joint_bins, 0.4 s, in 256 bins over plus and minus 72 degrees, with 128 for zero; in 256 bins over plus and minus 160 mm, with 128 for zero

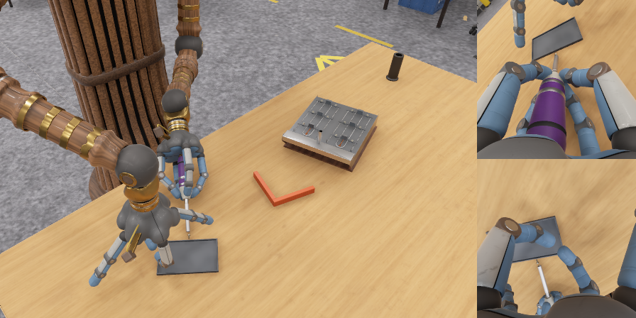R joints 53 83 -113 82 86 -66 -140, 724 -412 817, 0 0 -100, -99 15 0, 13, tips 0 -16 163, 146 0 158, 0 16 163, -146 0 157. L joints 68 -3 -112 100 -17 -37 122, 614 -241 810, 75 -51 -43, -43 -86 26, 18, tips 0 19 177, 23 0 178, 1 -18 177, -15 0 177. Torso joints 364. Base. Camera 1260 -660 1630, -53 51 -68, 69 72 0

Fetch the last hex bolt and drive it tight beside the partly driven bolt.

128 128 128 128 128 128 128 17 128 128 128 128 128 128 128 128 128 128 128 128 130 125 128 126 129 129 124 3 128 128 128 128 128 128 128 128 128 128 128 128 128 128 128 128
